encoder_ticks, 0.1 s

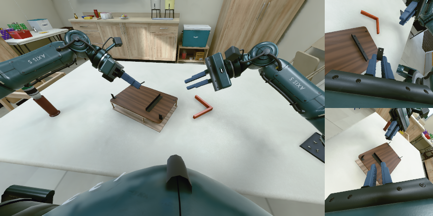R joints 66 44 -50 102 -66 67 -88, 462 -54 220, 0 87 -50, 66 37 65, 14. L joints 86 59 -74 101 -53 69 -20, 459 144 205, 0 -76 -65, -86 -33 39, 14. Torso joints 268. Base. Head 6 45. Camera 110 8 438, 70 7 -71, 10 -99 0
2803,2543,1474,3212,1300,2810,1044,14,3025,2715,1202,3197,1449,2832,1820,14,268,0,0,2048,2116,2559

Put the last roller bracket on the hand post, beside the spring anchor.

2802,2525,1491,3199,1282,2840,880,14,2985,2659,1223,3209,1428,2762,1724,9,268,0,0,2048,2118,2561
